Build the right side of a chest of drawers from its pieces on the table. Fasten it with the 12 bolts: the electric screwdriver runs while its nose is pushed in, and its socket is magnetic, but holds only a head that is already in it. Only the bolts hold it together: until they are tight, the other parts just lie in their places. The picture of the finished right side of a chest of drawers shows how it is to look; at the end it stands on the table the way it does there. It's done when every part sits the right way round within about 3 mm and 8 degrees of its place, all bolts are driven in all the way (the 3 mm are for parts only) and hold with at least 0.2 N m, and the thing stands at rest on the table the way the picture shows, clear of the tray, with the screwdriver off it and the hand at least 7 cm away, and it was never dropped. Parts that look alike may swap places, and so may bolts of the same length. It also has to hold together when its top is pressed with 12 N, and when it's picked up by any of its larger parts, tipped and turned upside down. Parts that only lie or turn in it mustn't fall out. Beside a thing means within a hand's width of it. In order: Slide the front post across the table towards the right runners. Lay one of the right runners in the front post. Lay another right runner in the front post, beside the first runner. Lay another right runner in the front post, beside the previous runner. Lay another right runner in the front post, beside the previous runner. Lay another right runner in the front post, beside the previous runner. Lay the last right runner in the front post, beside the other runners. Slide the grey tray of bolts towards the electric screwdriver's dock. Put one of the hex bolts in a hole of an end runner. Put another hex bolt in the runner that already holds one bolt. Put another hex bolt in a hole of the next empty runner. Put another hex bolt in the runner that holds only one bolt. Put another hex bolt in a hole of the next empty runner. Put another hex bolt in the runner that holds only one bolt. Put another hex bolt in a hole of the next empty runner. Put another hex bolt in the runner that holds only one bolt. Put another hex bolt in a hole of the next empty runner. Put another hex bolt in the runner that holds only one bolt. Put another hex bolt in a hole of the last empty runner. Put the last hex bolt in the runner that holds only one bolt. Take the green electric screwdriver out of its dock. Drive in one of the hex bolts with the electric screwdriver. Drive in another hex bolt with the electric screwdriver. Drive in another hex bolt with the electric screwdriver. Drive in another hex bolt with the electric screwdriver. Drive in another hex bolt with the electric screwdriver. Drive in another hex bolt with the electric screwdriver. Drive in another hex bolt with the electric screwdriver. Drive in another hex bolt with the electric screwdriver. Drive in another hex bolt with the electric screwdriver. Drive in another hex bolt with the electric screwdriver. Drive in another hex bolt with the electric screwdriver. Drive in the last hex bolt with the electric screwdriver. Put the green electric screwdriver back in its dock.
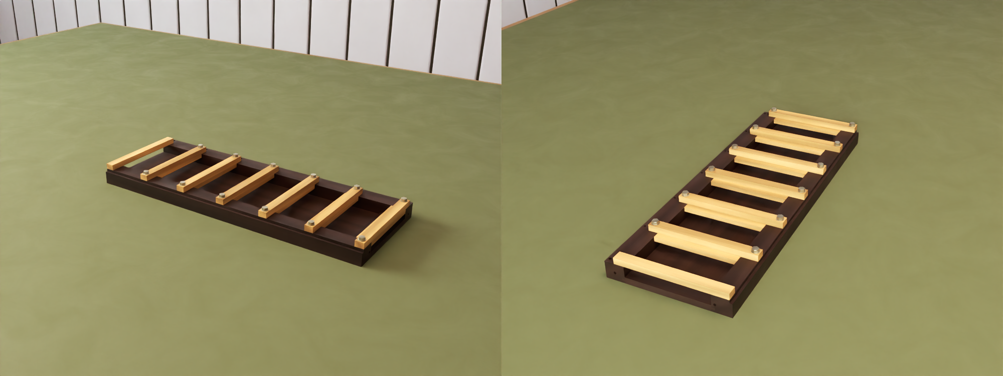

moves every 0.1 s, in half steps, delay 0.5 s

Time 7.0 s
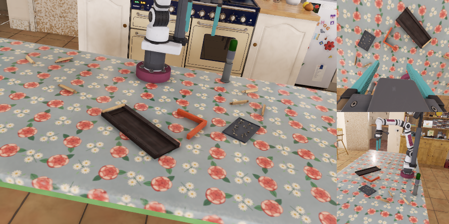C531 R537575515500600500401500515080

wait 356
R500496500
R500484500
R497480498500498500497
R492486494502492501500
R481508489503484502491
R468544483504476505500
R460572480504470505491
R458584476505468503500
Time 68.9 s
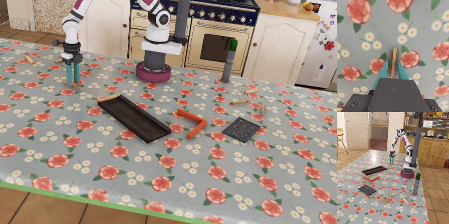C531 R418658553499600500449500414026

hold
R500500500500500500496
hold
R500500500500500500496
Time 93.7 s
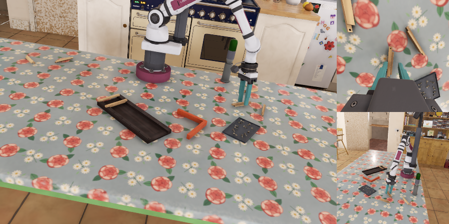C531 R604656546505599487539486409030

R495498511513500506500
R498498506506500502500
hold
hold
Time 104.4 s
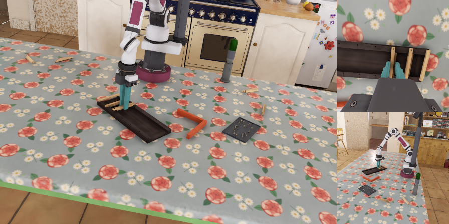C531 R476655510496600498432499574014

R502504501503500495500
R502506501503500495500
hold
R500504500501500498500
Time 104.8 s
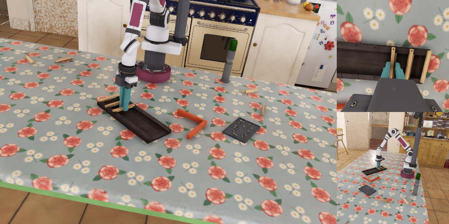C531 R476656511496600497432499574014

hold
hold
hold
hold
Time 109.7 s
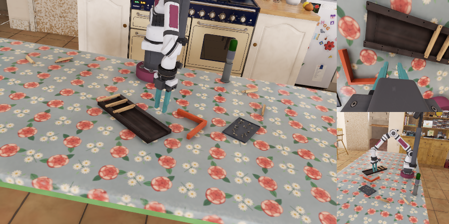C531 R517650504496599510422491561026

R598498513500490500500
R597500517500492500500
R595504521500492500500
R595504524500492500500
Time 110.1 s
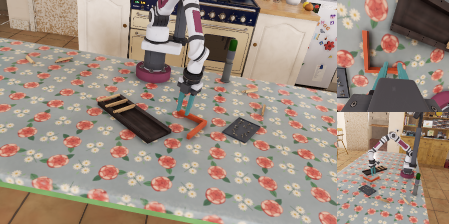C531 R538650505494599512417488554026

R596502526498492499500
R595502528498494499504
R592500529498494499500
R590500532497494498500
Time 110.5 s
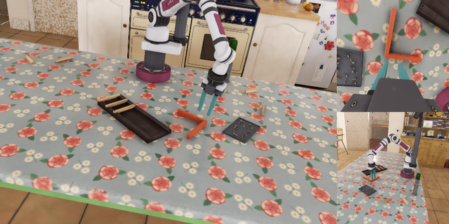C531 R558650508491599512414486548029

R591502537497494498497
R591502540497494498500
R590500542497496498500
R587500542496496495500
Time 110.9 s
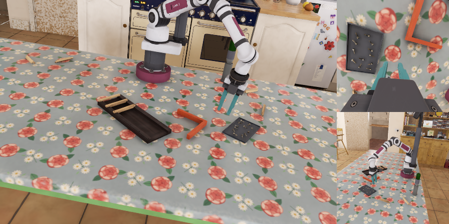C531 R579650514489599510411485544033

R582502546496496495500
R579502551496496495500
R576502552497498493500
R569506547497498493500
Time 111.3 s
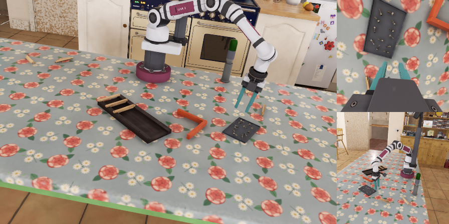C531 R599650523488599507410486541033

R558514539497498493500
R538518526
R518518512
R508514503499500497500
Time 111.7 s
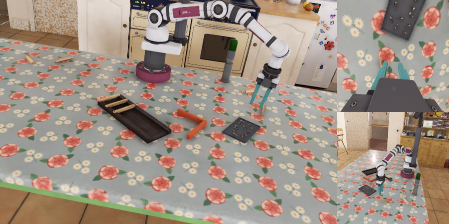C531 R616650534491600504408490539030

hold
hold
hold
hold
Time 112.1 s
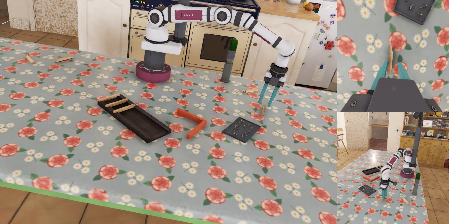C531 R624653540493600503408493538030

hold
hold
hold
hold
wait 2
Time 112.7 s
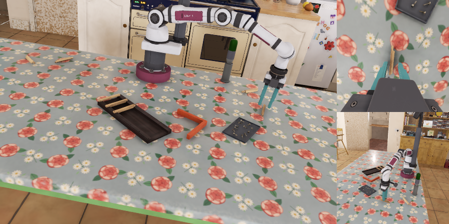C531 R625654540494600503408494538030

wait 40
R500510500
R497520501
R494520501
R493516503502500501500
R487508505504500505500
R478502507503500509500
R477500509503500509500
R479500510503500507500
R483498508
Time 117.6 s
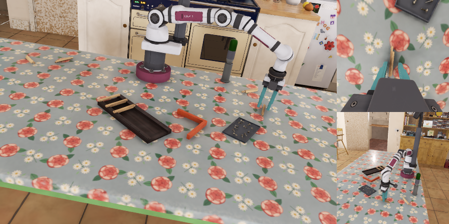C531 R624657540494600503408494538030

R487496505
R488494504
R489494505
R489494505
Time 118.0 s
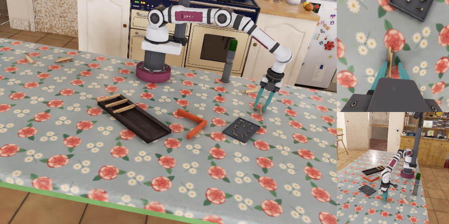C531 R620658542489599505408487538030

R487496505
R487496505
R489496505
R496492502499500497500
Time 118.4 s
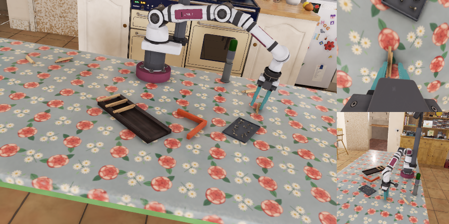C531 R617657543488599505408487538030

R503490499496500492500
R511494495493500486500
R516496494494500481500
R512498496495500487500
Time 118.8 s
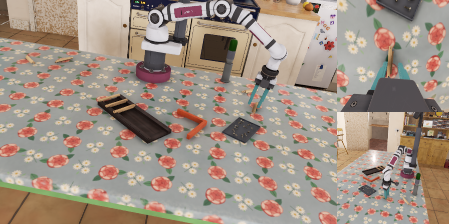C531 R614656544488599505408487538030

hold
hold
hold
hold
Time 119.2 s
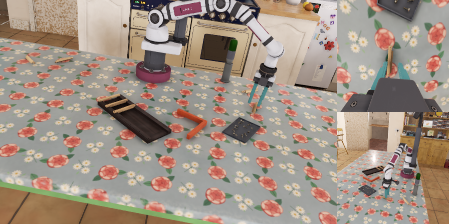C531 R615655544496600502408496538030

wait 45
R501502498500500500497
R501508498
R498516499
R498520499
R500520500
R500514500
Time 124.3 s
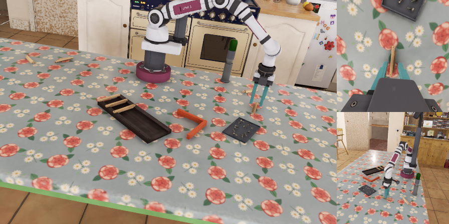C531 R616655544500600500407500538030

R500508500500500500503
hold
R500500500500500500496
hold
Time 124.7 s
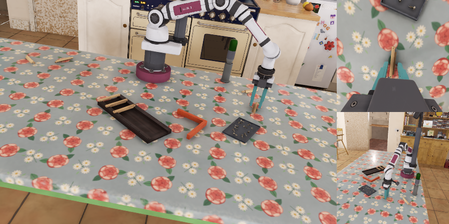C531 R616658543500600500407500538027

hold
R500500500500500500496
hold
R500500500500500500496
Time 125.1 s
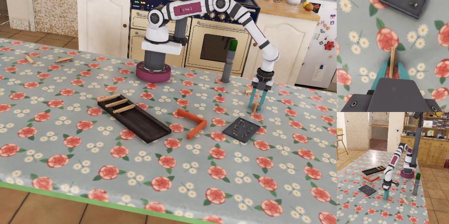C531 R616660543500600500407500538030

hold
R500500500500500500496
hold
R500500500500500500496
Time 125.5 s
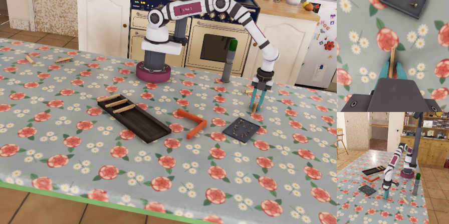C531 R616660543500600500407500538021

hold
R500500500500500500496
hold
hold
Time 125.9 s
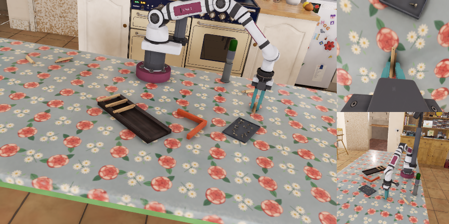C531 R616660543500600500407500538014

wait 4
R500496500
R500486500
R497476498
R487468494
R471466485502502501500
R451476472502502504500
R433488459503502507500
R419496455503504507500
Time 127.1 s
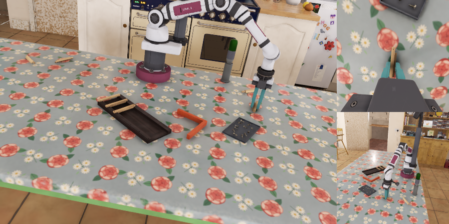C531 R616657543500600500407500538014

R414500456503506507500
R411500457503506507505
R410500458503506507500
R412498459501506506500
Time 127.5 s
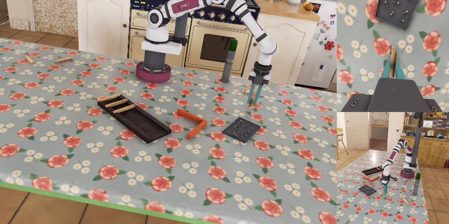C531 R606652537499600502408498539014

R412498462502506504500
R411498464502508504500
R410498465502508504500
R409496467501508503500
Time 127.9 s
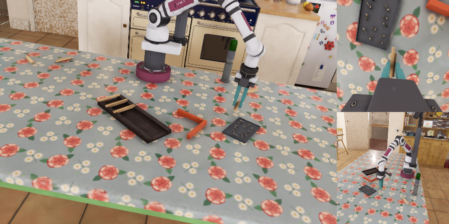C531 R587651528496600504410495543014

R407498470501510503500
R407500473501510503500
R407498473499510502500
R407496473499510502500
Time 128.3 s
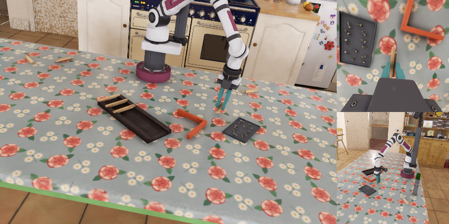C531 R568651519495600506412493548014

R407496473499512502500
R409496474496512502500
R408498479496512502500
R407498480496512502500
